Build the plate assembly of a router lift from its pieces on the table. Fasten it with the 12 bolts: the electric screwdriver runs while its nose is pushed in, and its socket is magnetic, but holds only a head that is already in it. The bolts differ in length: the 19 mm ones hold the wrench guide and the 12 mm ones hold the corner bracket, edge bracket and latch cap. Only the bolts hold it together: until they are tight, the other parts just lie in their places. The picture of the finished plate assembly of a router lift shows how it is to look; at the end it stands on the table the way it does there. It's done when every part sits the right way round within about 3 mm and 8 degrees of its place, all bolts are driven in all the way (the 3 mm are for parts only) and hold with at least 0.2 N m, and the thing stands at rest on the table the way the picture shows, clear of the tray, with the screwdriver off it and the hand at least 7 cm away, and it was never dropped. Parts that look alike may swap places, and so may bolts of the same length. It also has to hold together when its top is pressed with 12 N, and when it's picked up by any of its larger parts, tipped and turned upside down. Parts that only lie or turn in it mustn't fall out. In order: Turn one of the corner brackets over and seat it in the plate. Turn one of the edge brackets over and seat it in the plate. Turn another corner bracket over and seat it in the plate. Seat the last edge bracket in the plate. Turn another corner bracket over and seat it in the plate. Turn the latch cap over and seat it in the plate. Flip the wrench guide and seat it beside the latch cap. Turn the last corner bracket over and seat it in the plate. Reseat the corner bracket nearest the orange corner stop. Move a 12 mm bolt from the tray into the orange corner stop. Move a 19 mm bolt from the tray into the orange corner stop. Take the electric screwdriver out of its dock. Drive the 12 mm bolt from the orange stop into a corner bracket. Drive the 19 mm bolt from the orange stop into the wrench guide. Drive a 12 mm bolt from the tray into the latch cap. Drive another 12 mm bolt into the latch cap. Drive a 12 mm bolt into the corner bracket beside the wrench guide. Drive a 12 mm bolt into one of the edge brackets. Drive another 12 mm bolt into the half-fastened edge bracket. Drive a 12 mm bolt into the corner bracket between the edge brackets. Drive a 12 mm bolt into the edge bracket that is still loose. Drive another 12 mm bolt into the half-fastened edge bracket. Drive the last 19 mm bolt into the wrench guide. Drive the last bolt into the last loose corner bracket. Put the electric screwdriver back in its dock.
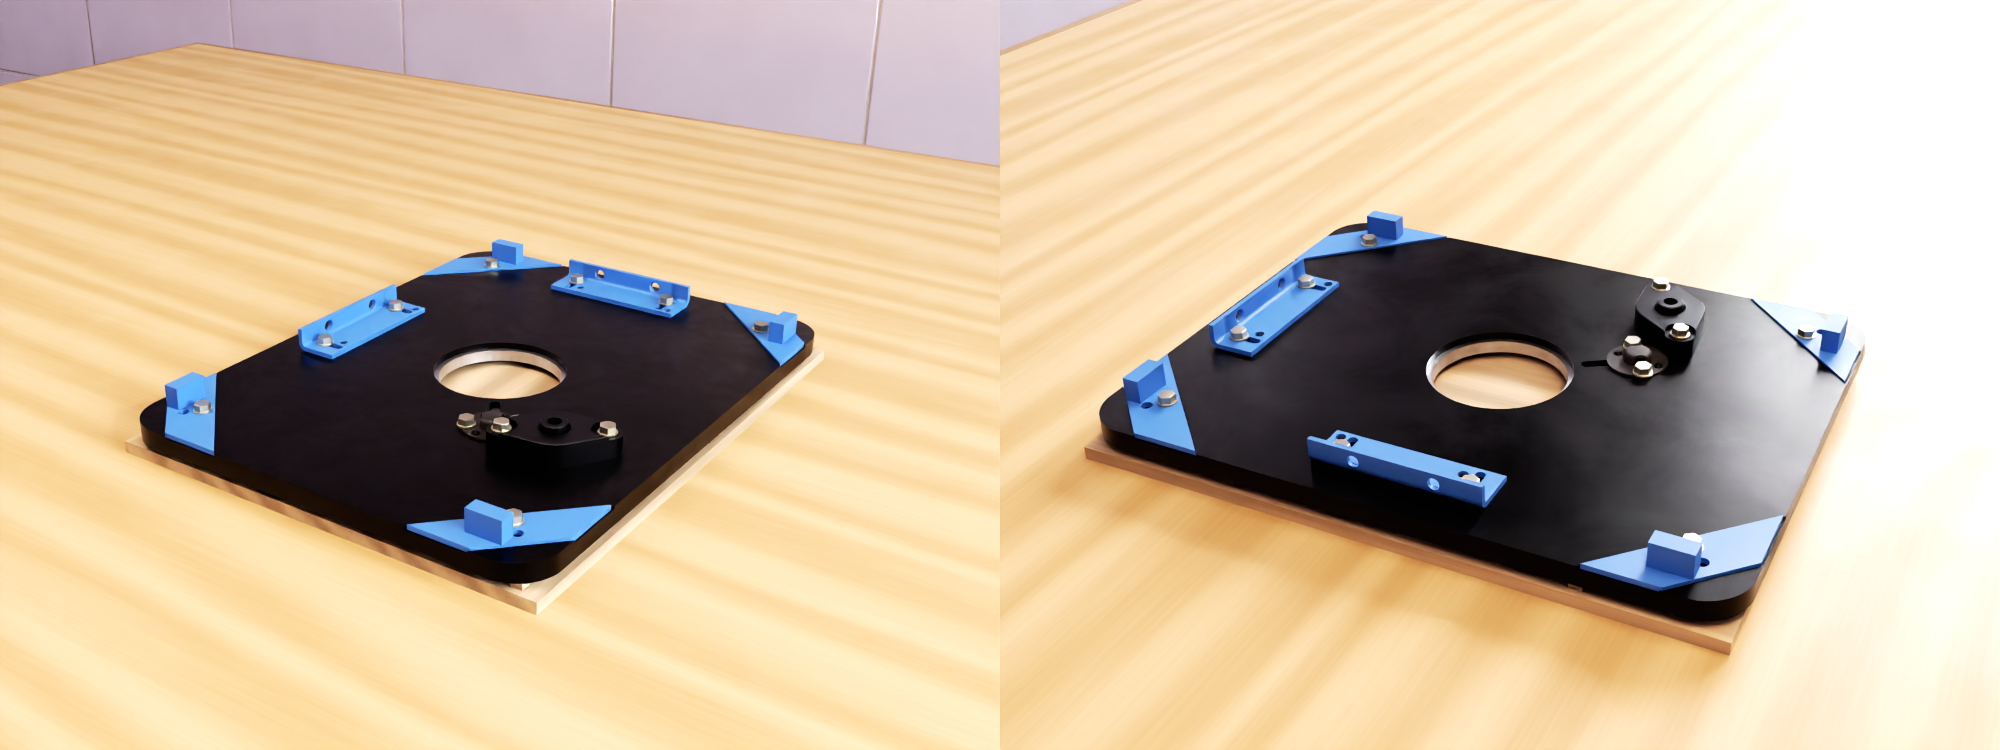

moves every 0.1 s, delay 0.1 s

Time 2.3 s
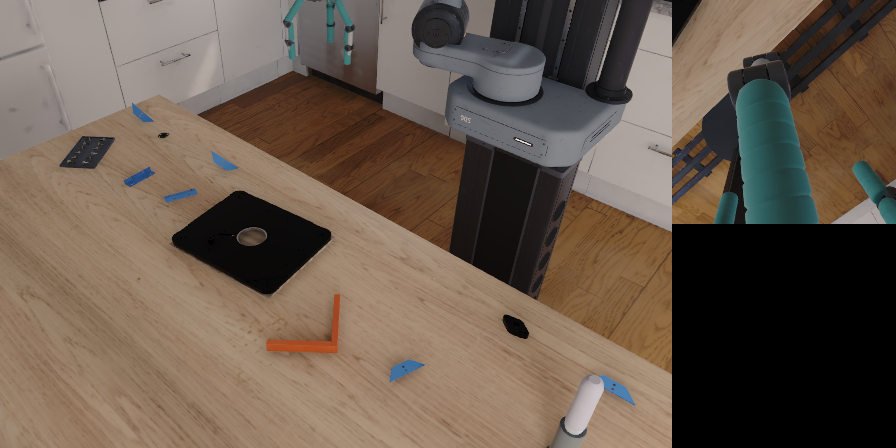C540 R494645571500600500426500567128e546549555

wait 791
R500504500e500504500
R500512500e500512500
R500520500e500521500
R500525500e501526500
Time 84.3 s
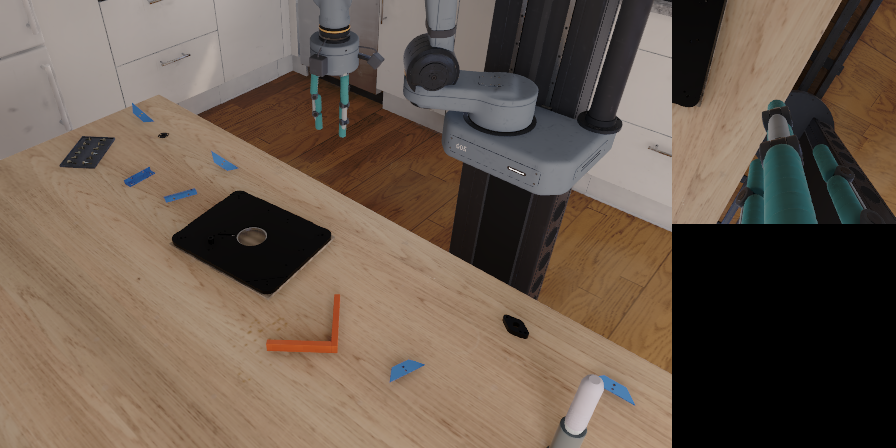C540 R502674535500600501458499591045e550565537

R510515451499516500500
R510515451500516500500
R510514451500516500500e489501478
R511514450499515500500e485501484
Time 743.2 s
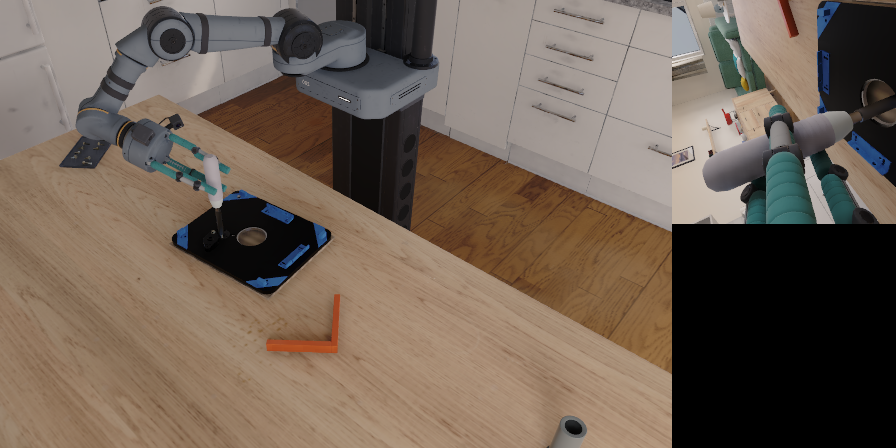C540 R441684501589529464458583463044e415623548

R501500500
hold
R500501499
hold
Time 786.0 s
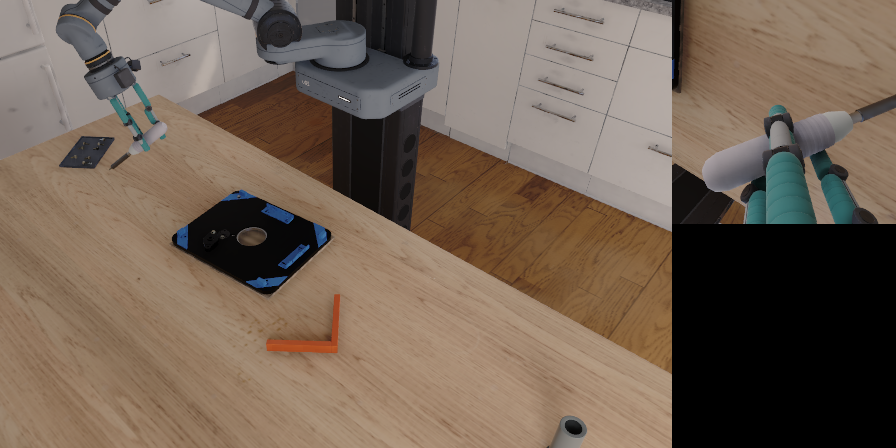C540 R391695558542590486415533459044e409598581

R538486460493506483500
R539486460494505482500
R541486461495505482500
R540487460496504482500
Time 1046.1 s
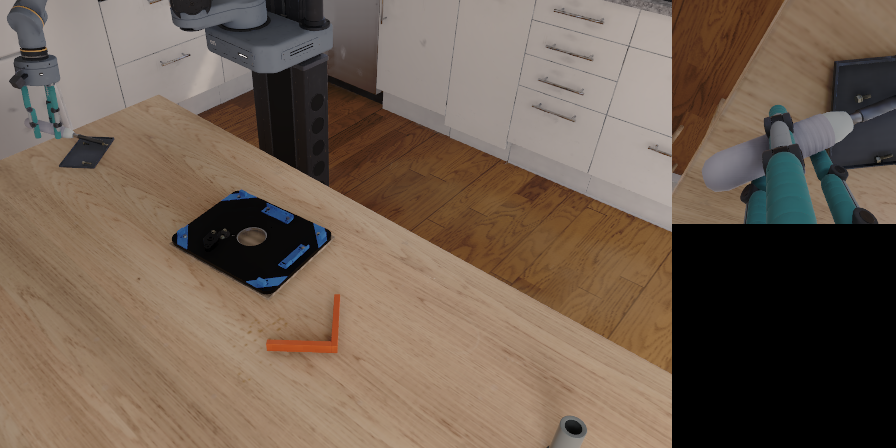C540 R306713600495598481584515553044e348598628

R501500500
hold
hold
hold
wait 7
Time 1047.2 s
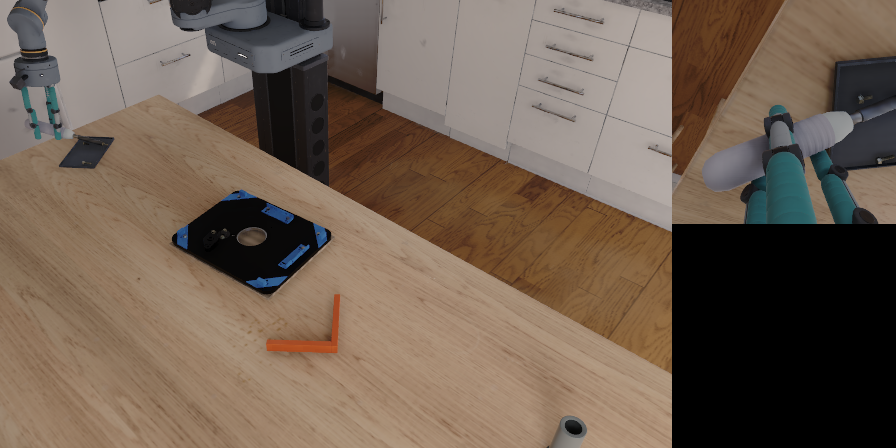C540 R306713600495598481583515553044e348598628

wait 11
R502500500
R503501500
R505502500
R506502500
R506502499
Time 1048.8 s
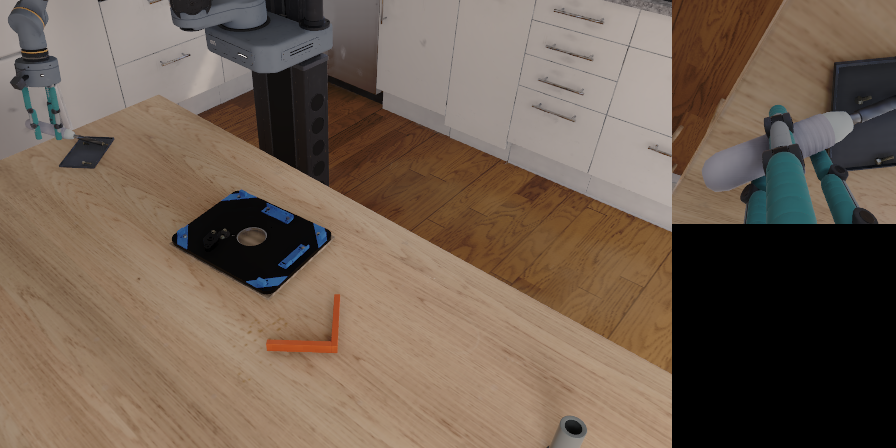C540 R307714600495598480584515553044e348597628

hold
hold
R501501499
R500500500
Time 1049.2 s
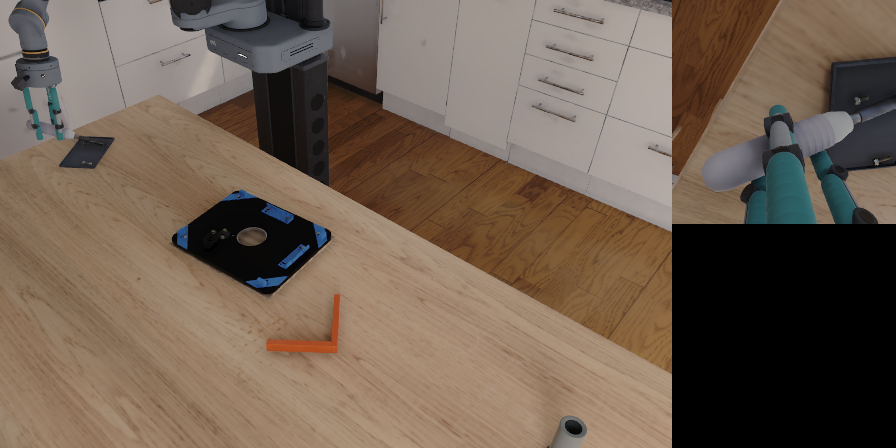C540 R307714600496598480584514553044e348598628

R500499500
R500498500
hold
hold
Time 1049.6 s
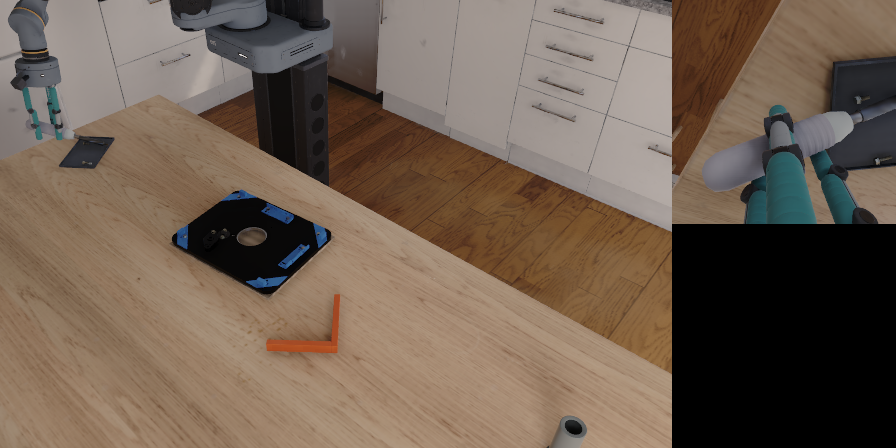C540 R307713600495598481584515553044e348598628

hold
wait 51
R499498500
R498496500
R498490500499499500500
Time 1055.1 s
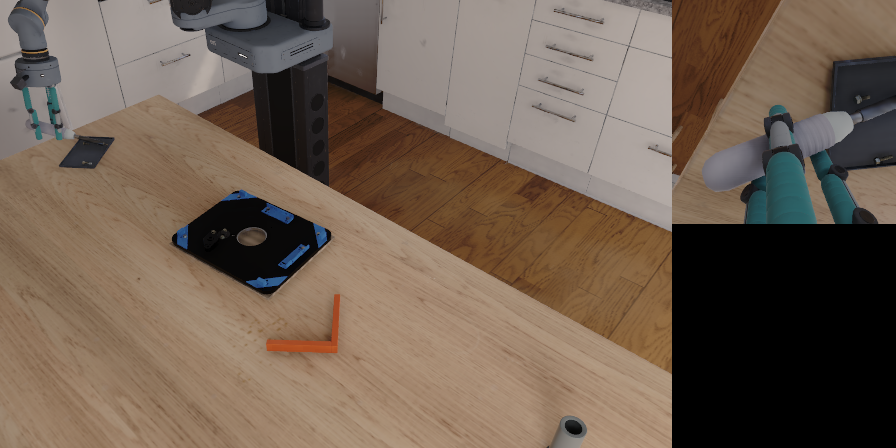C540 R307713600495598481584515553044e348597628

R499485498
R504479494499497500500
R512476489498494500500
R521474484496490500500
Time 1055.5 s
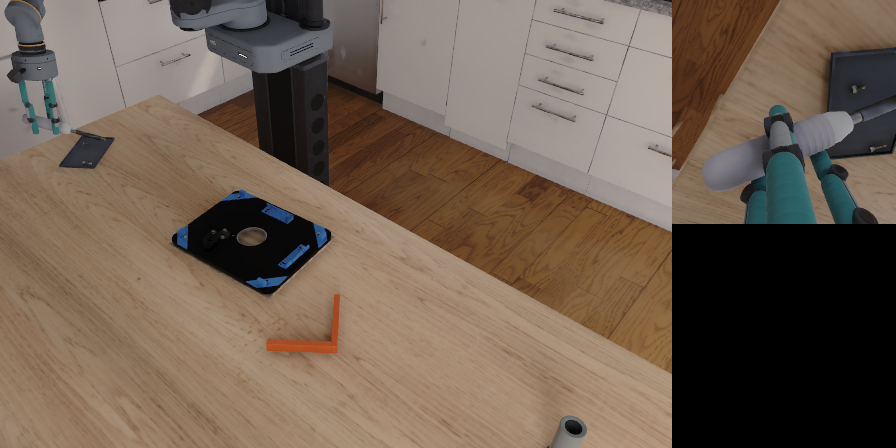C540 R307706598495598479582516556044e352592629

R528473479495487501500
R533473476494486501500
R536474474494485501500
R537472473493484501500
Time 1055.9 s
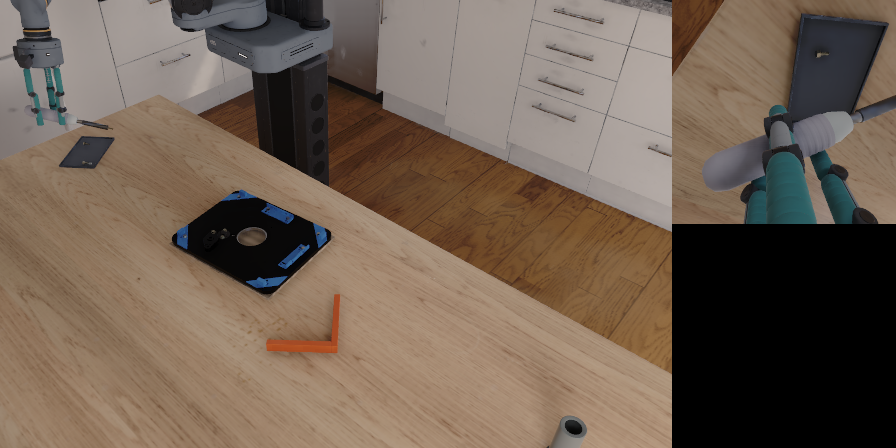C540 R320695589498596471569523568044e362583628

R537472474493485501500
R537475474493485501500
R538481473493484501500
R540486470493483501500
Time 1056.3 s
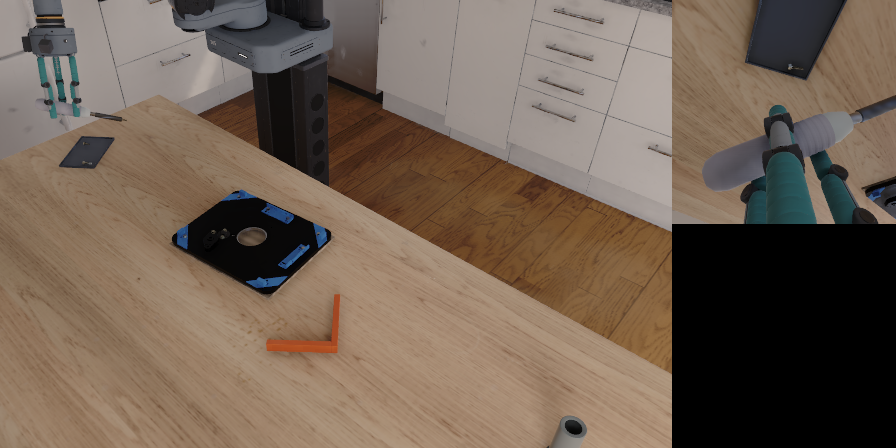C540 R336684577503592461551532580044e373577628

R541491469493483501500
R543494470492483501500
R544497471491483501500
R544498471491483501500
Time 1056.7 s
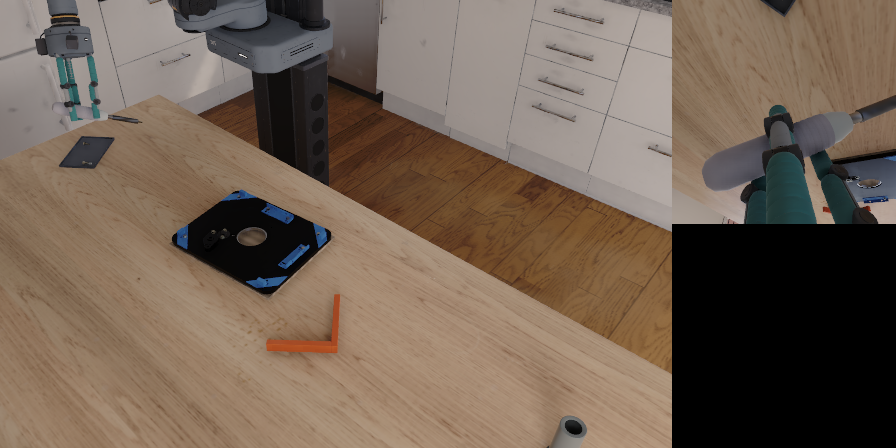C540 R354681564512588453529542586044e380575624

R545498469491483501500
R544499469491483502500
R542499471490484503500
R542499471490484503500
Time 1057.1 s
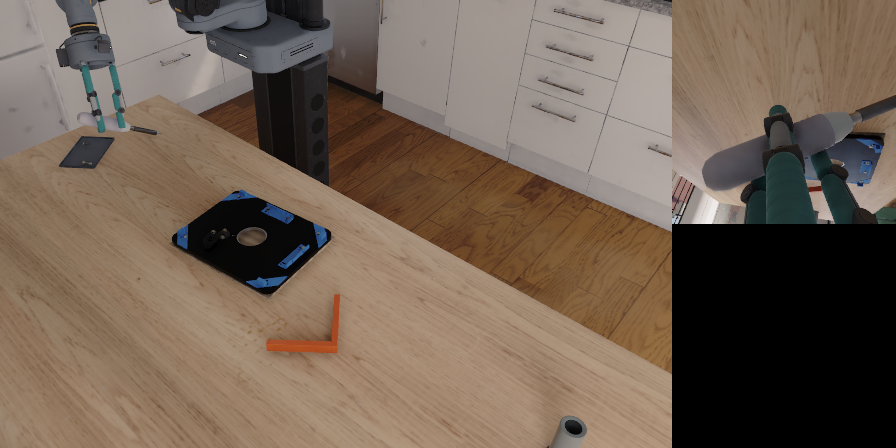C540 R370680552520582447508553584044e383575619

R544498470489484503500
R544498470490485502500
R545498470490485502500
R545498470490485502500
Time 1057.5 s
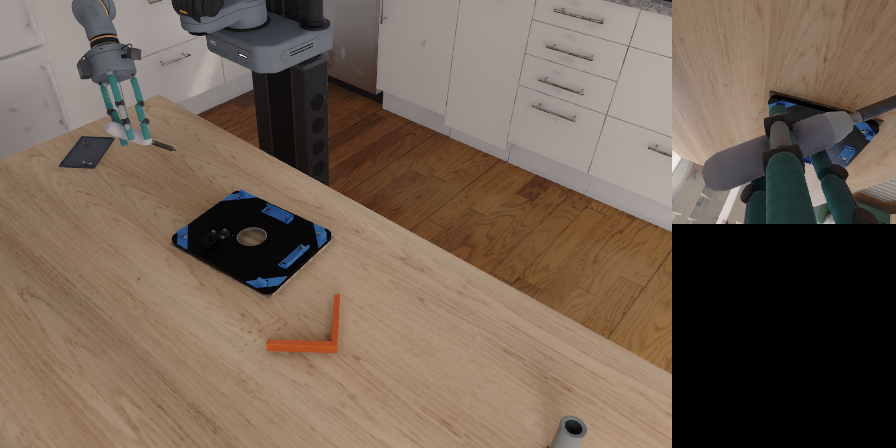C540 R391680537532574440485566573044e389578608

R545498471490485501500
R544498471490485501500
R542499470490485501500
R543499471489485501500
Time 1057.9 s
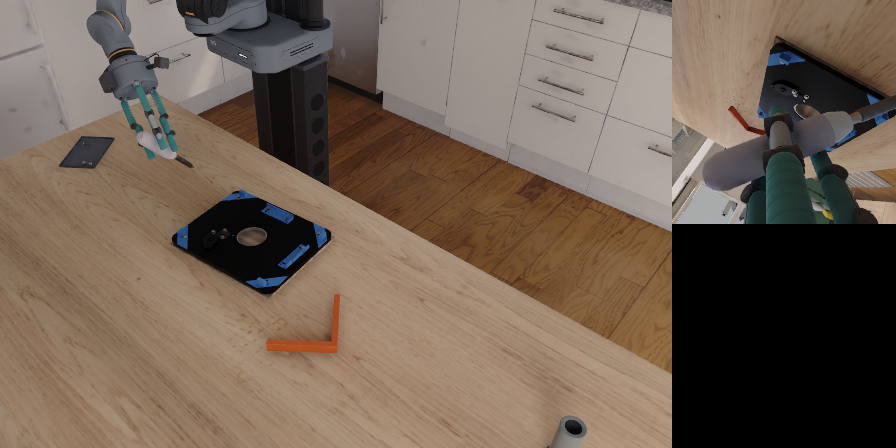C540 R410679524544565438468575557044e394583598

R543499472488486501500
R544498472487487502500
R544497471487487502500
R543498471488487501500
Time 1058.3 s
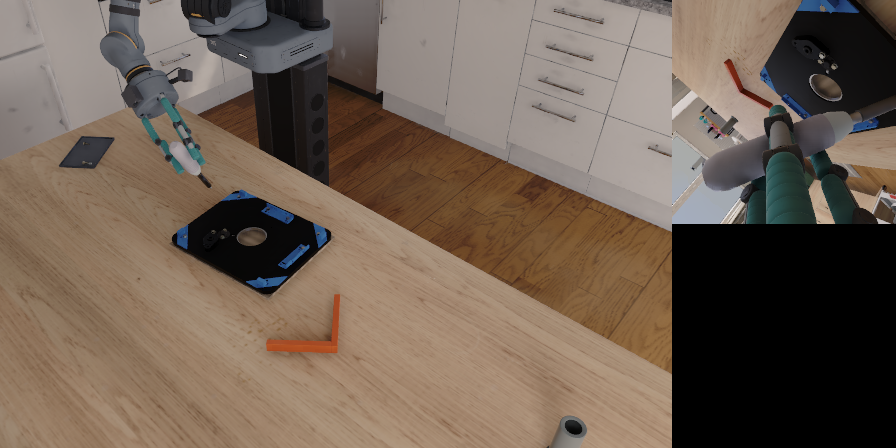C540 R429679512555556438456583535044e401590587

R543498471488488501500
R542497471487488501500
R543496471487488500500
R542496471488488500500
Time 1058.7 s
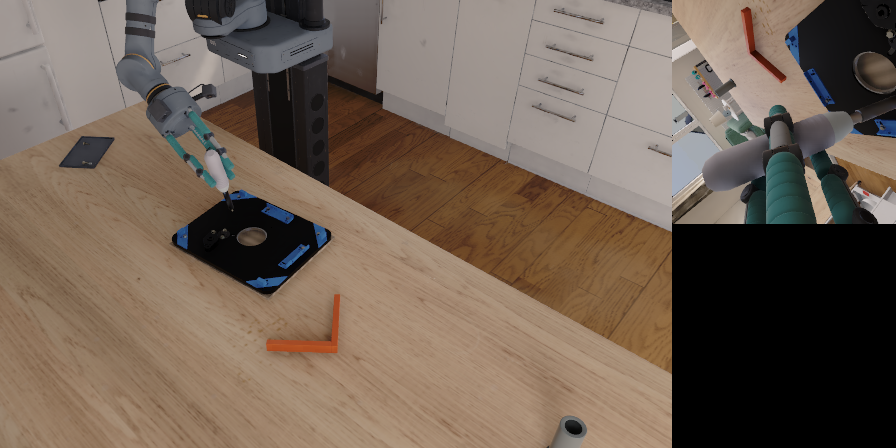C540 R448678499566546441450586510044e408599577

R541497472488489500500
R541497472487490499500
R540497473487490499500
R535500477489492499500
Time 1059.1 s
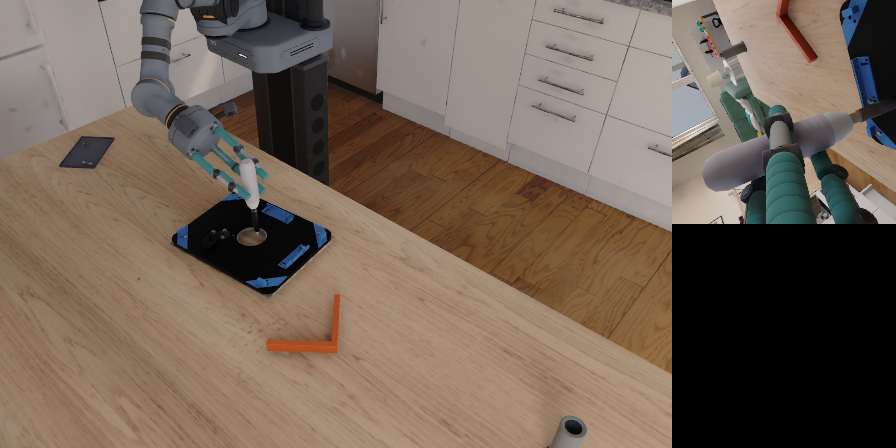C540 R466677487577535446451586485044e416613568

R527503481491495499500
R517506487494497499500
R509507492496498500500
R502507496
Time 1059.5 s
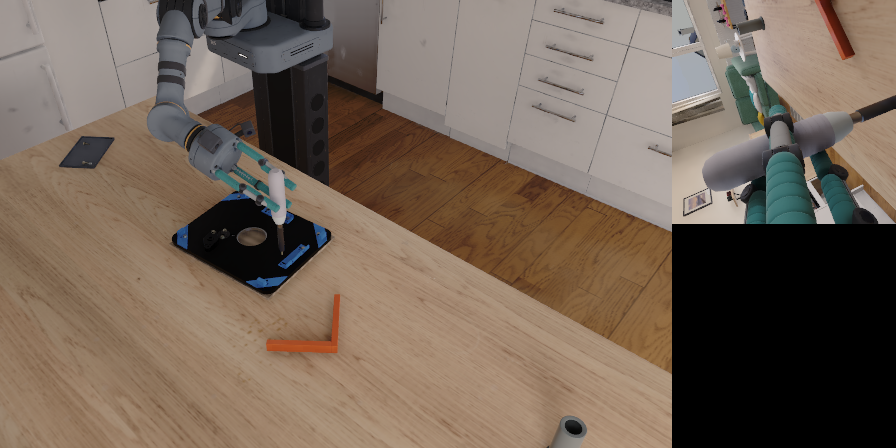C540 R477679479581528449453583471044e420623564

R500505499
hold
hold
hold
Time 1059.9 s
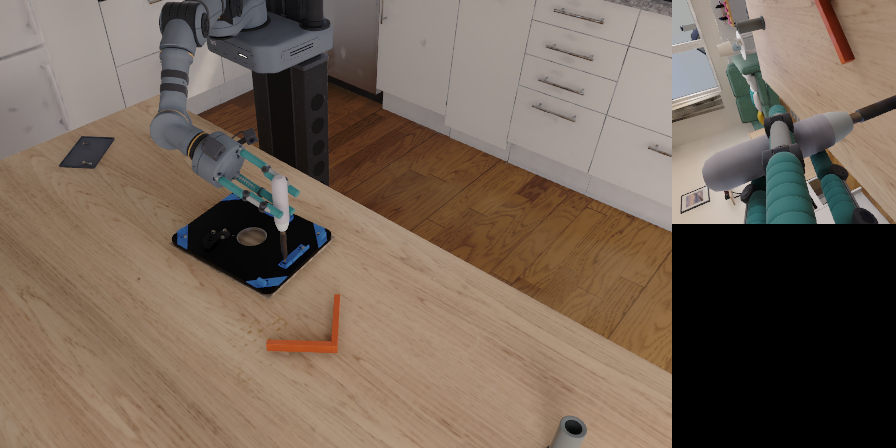C540 R477681479581528449453583470044e421625564

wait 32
R500500500
R501501500
R501502500
R501502500
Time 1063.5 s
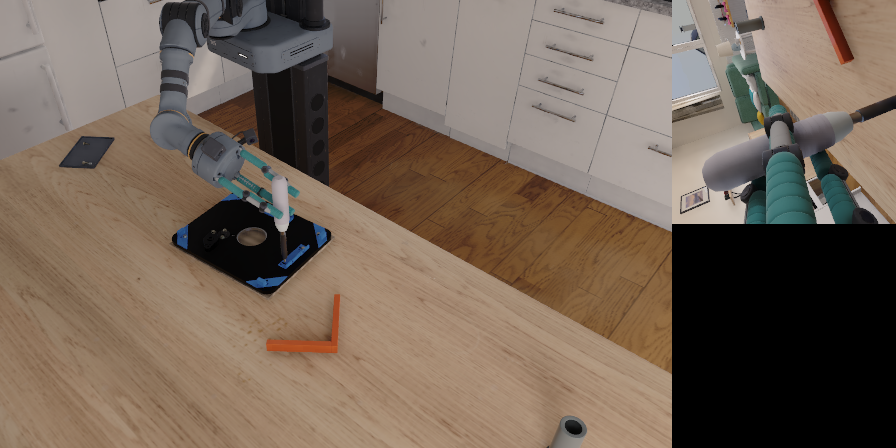C540 R477682479581528449453583470044e421625563

hold
R500501500
R500502500
hold
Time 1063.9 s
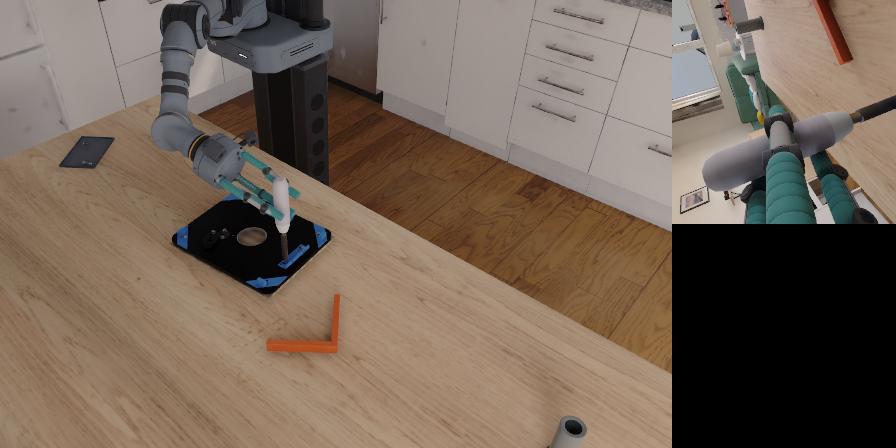C540 R477683479581528449453583470044e421626563

R500501500
hold
R500501500
R500501500
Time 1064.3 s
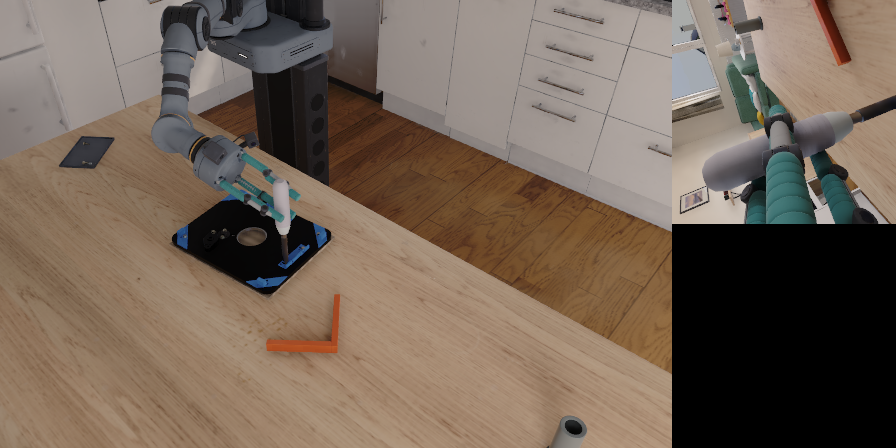C540 R478684478581528449453583470044e421627563

R500501500
R499502500
R500502501
R500502500
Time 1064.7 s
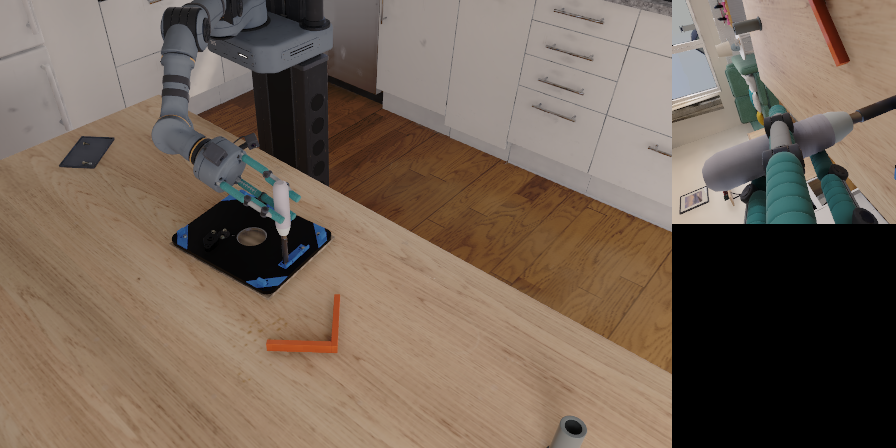C540 R478685478581528449453583470044e421628563

R500502500
R500502500
R500503500
R500500500
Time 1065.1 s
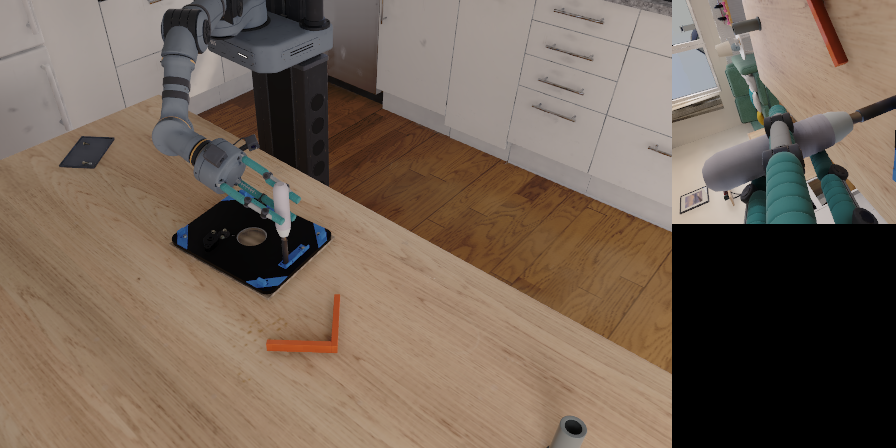C540 R478685478581527449453583470044e421629563

hold
hold
hold
hold
hold
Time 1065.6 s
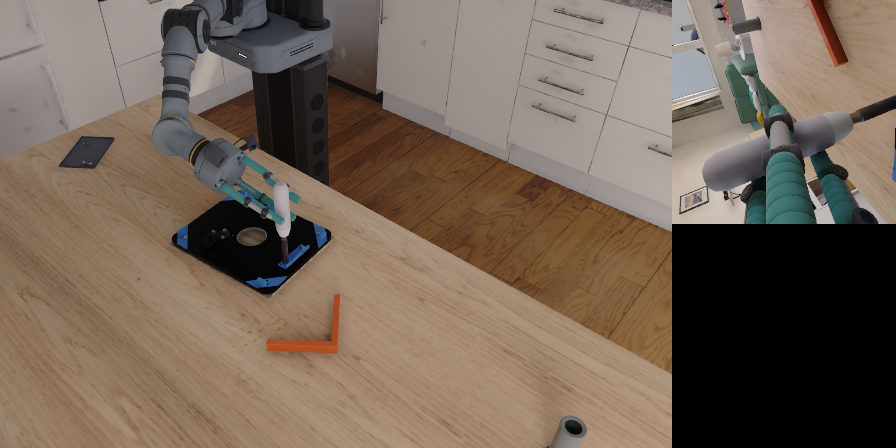C540 R478685478581528449453583470044e421628563

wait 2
R500501500
R500504500
R500506500
R500507500
R500507500
R500507500
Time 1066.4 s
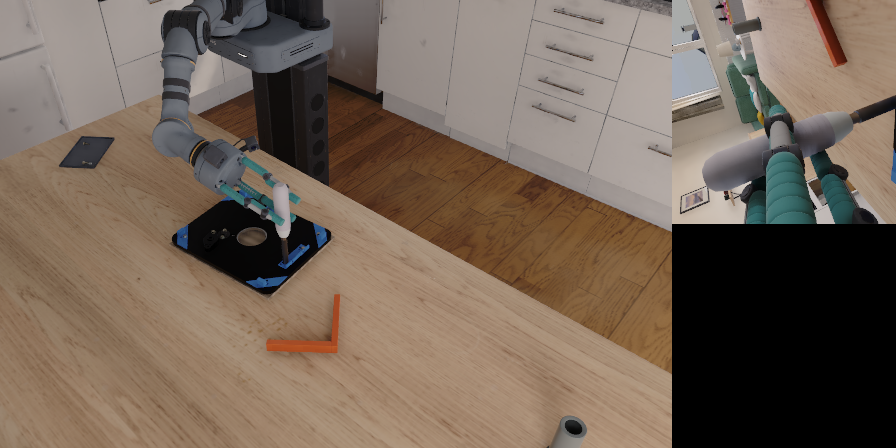C540 R477686478581527449453583470044e421629563

R500507500
R500508500
R500508500
R500509500
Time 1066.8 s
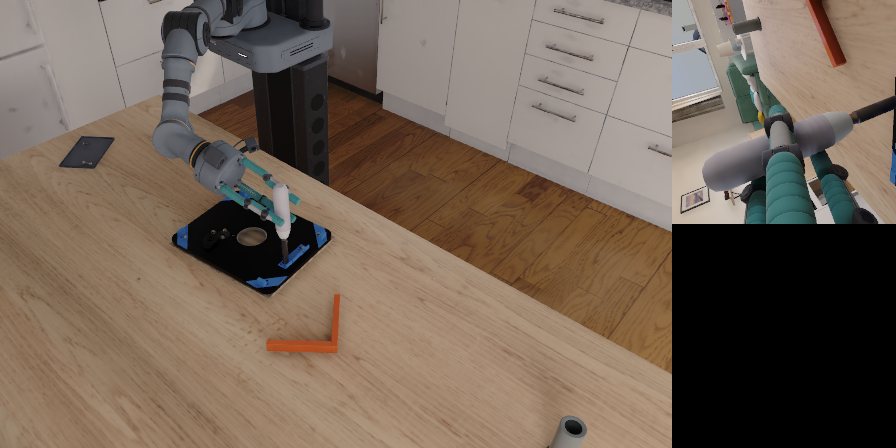C540 R477686479582527449454583470044e421630563

hold
hold
R501510499
hold
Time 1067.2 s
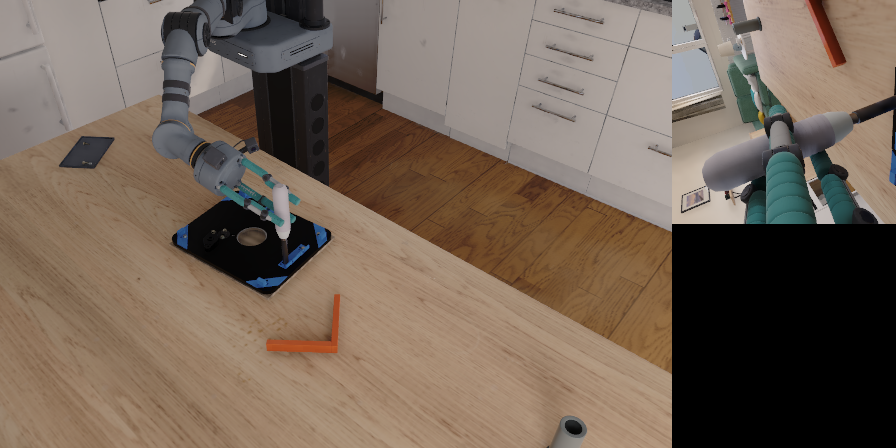C540 R477686479582527449454583470044e421630563

hold
hold
R500510500
hold
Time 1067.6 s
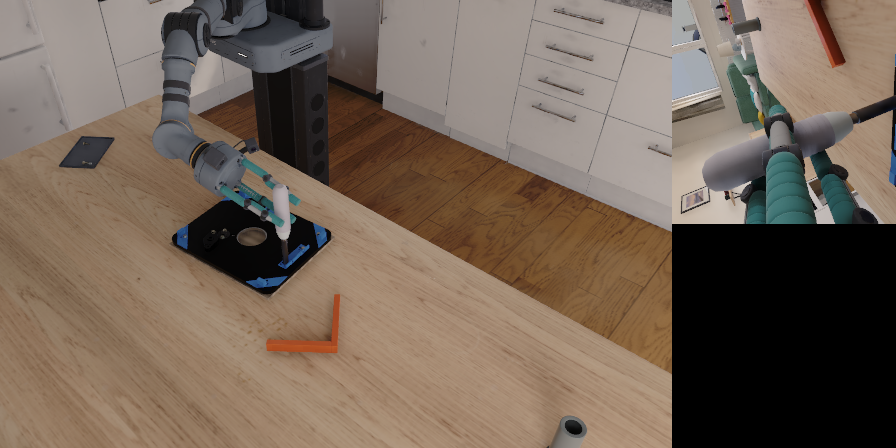C540 R477687479582527449454583470044e421631563

hold
hold
R501510500
hold
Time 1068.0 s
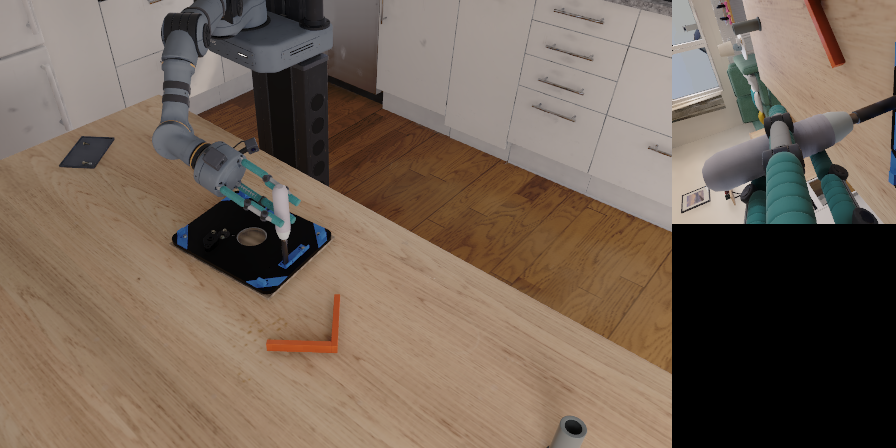C540 R477687479582527449454583470044e421631563

hold
hold
R501510499
hold
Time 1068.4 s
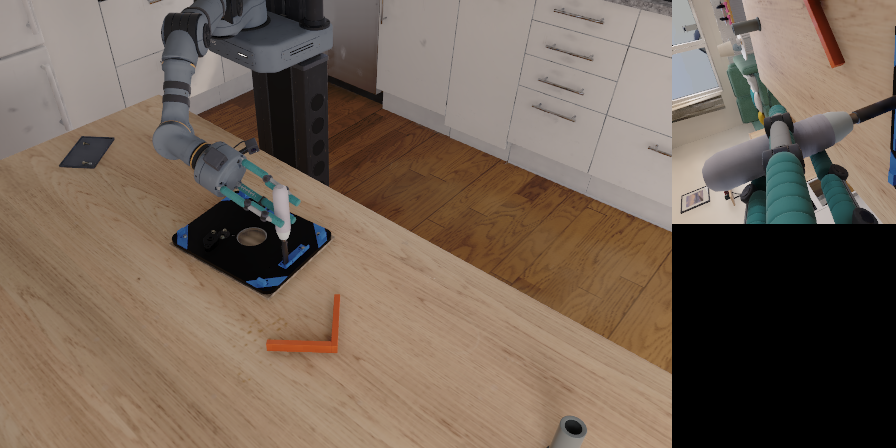C540 R477687479582527449454583470044e421631563

hold
R500510500
hold
hold
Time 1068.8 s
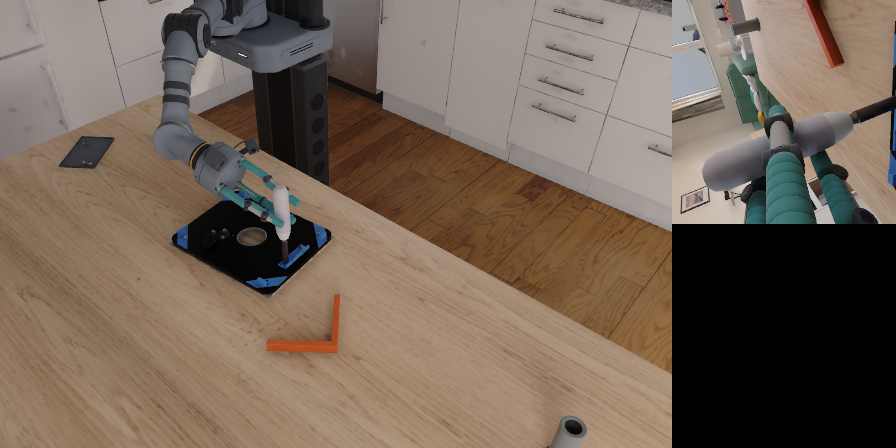C540 R477687479582527449454583470044e421631563

hold
hold
R501510500
hold
